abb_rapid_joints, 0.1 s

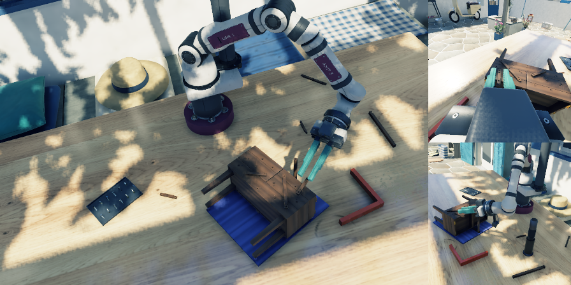R joints -49 54 88 -99 96 113, 441 169 154, 59 -73 -35, -78 -63 0, 16. Camera 971 -83 947, -67 5 -74, 24 96 -14
MoveAbsJ [-49.4,54.4,87.8,-98.6,96.0,113.0], vmax, fine, tool0;
g_MoveTo 16.2;

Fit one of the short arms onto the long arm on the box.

MoveAbsJ [-52.4,65.2,82.7,-113.5,112.9,111.5], vmax, fine, tool0;
